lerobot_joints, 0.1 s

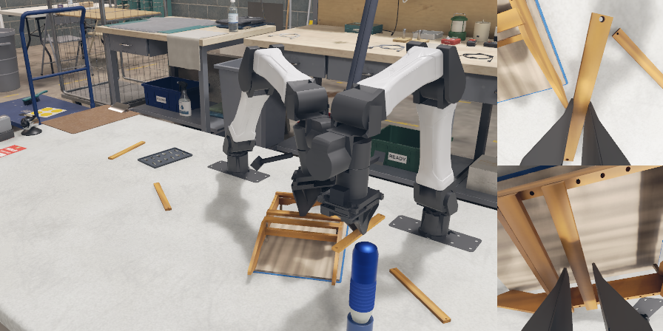R joints 61 35 67 70 80 -53, 270 75 78, -9 19 -98, -91 -42 0, 27. L joints 9 11 93 76 90 7, 336 251 119, 1 0 -100, 4 100 0, 15. Camera 1151 657 618, -71 -59 -38, -64 77 -2
{"right_j1.pos": 61.4, "right_j2.pos": 35.1, "right_j3.pos": 67.3, "right_j4.pos": 70.2, "right_j5.pos": 80.2, "right_j6.pos": -53.0, "right_grip.pos": 36, "left_j1.pos": 9.1, "left_j2.pos": 10.8, "left_j3.pos": 93.1, "left_j4.pos": 75.5, "left_j5.pos": 90.0, "left_j6.pos": 7.0, "left_grip.pos": 20}

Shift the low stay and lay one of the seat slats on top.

{"right_j1.pos": 60.8, "right_j2.pos": 34.7, "right_j3.pos": 64.9, "right_j4.pos": 70.0, "right_j5.pos": 78.6, "right_j6.pos": -48.3, "right_grip.pos": 41, "left_j1.pos": 9.1, "left_j2.pos": 10.8, "left_j3.pos": 93.1, "left_j4.pos": 75.5, "left_j5.pos": 90.0, "left_j6.pos": 7.0, "left_grip.pos": 7}
